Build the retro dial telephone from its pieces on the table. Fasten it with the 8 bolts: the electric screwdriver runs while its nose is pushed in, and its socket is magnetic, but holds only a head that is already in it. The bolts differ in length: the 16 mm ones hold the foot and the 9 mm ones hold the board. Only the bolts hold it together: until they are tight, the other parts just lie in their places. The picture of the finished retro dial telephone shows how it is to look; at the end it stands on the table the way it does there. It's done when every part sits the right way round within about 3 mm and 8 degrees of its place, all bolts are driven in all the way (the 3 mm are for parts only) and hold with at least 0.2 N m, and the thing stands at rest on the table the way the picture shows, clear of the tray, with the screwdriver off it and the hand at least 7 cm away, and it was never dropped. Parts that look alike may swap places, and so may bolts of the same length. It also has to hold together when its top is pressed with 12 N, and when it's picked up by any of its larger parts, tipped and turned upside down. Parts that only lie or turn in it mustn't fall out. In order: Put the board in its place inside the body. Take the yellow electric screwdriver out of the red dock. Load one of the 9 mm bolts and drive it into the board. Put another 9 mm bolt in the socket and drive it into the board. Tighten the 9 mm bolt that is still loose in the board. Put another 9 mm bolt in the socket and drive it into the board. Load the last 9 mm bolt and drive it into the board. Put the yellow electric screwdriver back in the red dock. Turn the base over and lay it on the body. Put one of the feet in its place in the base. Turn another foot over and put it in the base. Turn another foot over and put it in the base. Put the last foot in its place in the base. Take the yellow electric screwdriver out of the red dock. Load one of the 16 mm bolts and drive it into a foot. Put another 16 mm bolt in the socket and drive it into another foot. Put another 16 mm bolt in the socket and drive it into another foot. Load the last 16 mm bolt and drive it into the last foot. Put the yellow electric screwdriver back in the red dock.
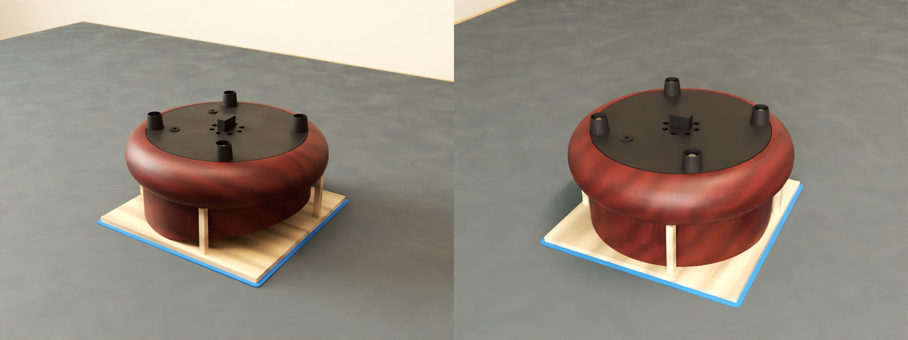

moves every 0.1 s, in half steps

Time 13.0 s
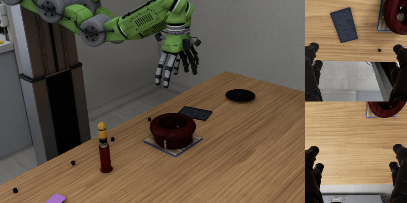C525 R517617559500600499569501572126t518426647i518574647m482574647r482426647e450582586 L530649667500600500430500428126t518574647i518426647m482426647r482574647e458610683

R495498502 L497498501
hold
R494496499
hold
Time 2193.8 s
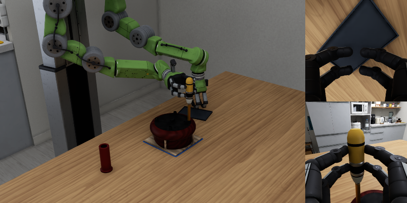C525 R531654612543500410410500457022t519481645i518519645m482520646r482482644e432632654 L547704674500600500474500597011t518513630i518487630m482487630r482513631e484627715

R496508498t500523489i500459474m500458474r500536480
Rt500526487i500462477m500461476r500538478
Ri500463478m500461477
R496506498
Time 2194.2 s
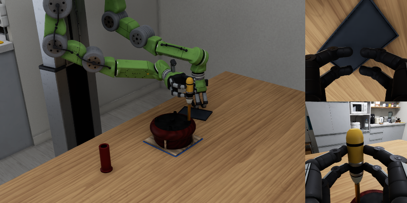C525 R531654612543500410410500457022t519480645i518518645m482519645r482481645e432632654 L547704674500600500474500597011t518513630i518487630m482487630r482513631e484627715

R496502498
R496498498i500462477
R496496498
R496492498
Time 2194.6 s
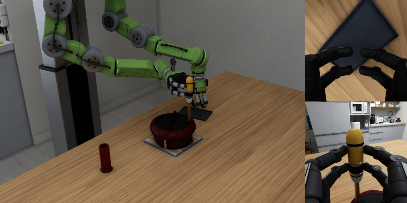C525 R531652612543500410410500457022t519480645i518518645m482519645r482481645e431632654 L547704674500600500474500597011t518513630i518487630m482487630r482513631e484627715

R497486501
R499482502
R499476502
R496482500
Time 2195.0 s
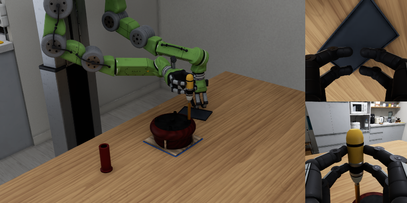C525 R531649612543501410410500457022t519480645i518518645m482519645r482481645e431631654 L548704674500600500474500597011t518513630i518487630m482487630r482513631e484627715

R496486500
R497492501
R498496499
hold
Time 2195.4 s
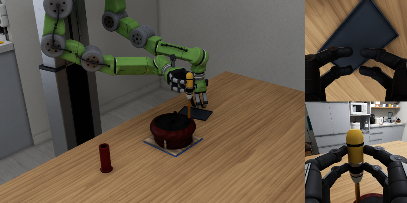C525 R531648612543501410410500457022t519480645i518518645m482519645r482481645e430631654 L547704674500600500474500597011t518513630i518487630m482487630r482513631e484627715

hold
hold
hold
hold
R497498501m500461476
Rr500538478
hold
hold
hold
hold
hold
hold
hold
hold
Rr500538479
hold
hold
hold
hold
hold
Rt500526488
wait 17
Ri500462476
hold
hold
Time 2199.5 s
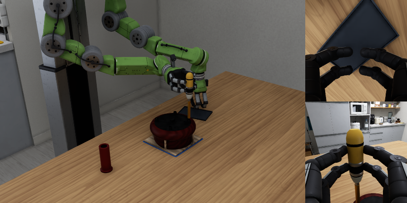C525 R531648612543500410410500457022t519480645i518518645m482519645r482481645e430631654 L547704674500600500474500597011t518513630i518487630m482487630r482513631e484627715

hold
hold
hold
hold
hold
hold
hold
hold
hold
hold
Rm500460475
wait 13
Rr499538480
hold
hold
Rr499538479
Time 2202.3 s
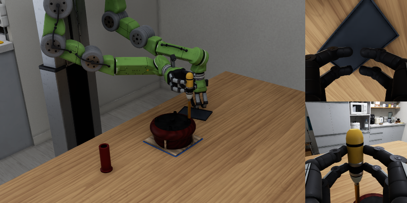C525 R531648612543500410410500457022t519480645i518518644m482518645r482480645e430631654 L547704674500600500474500597011t518513630i518487630m482487630r482513631e484627715

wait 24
Ri499463477
hold
hold
Rr499538479
Rr499538479
Rr499538479
hold
hold
Rr499538479
Rr499538479
Rr499538479
hold
hold
hold
hold
hold
hold
hold
Ri499463477
Ri499463477
Ri499463477
R497494501i499463477 L497494501500494500500t500494500i500505500m500505500r500495500
R497486503501500498500i499463477 L497486501497482501500
R493472506506500496500i499463477 L494480504494462504500i500505500m500505500r500495500
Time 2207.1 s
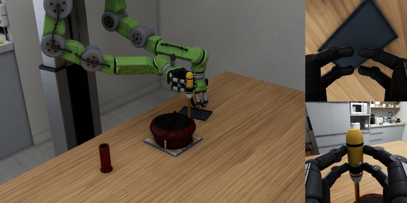C525 R531647612543501410410500457022t519480645i518518644m482518645r482480645e430631654 L547703674499600499468500595003t518509630i518490631m482490631r482510631e483626716

R489456510514500493500i499463477 L489482506492442508500t500496500i500505500m500505500r500495500
R481450518521502492500i499463477e482492501 L489496506491430509500i500505500m500505500r500495500
R473452527526504490500i499463477 L490520509491426511500t500501500i500501499m500501499r500499499
R467462535530504487500i499463477 L493530506493434510500t500498498i500505497m500505497r500495497
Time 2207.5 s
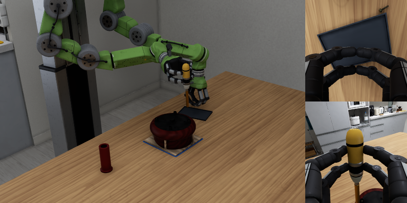C525 R528639615542510410410510458022t519480645i518518644m482518645r482480645e426629654 L546702675495600493431502572000t518506631i518493631m482493631r482507631e483625718

R462474542533506486500i499463477 L497526503495454506500t500494496i500510494m500509494r500490494
R455484548533508484500i499463477 L497516501497474503500t500491495i500514492m500514492r500486492
R449492551533508484500i499463477 L497506501499490502500i500513492m500513492r500486492
R446496553534510487500i499463477
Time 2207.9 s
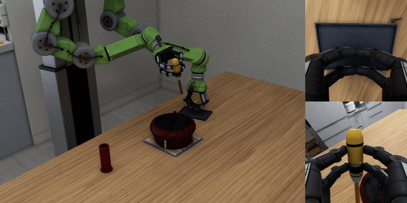C525 R518635626541529414411532468022t519480645i518518644m482518645r482480645e420627655 L545708676493599488412500548000t518506630i518495630m482494630r482506630e483625718

R446498553534512489500i499463477
R448496553534512489500i499463477 Lm500514491r500487491
R450494552534514489500i499463477
R450494552534516489500i499463477
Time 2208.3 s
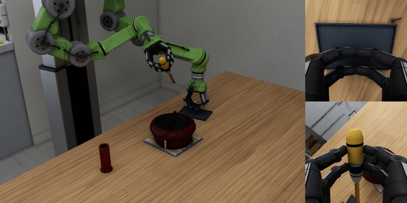C525 R507635638538547420413546485022t519480645i518518644m482518645r482480645e416625655 L545707676493599488412500548000t518506630i518495630m482494630r482505631e483625718

R448496553533516491500i499463477e494496504
R449500551532516492500i499463477m499461475
R452504549532518492500i499463477m499461475e497492503
R460514541532520492500i499463477e499496502
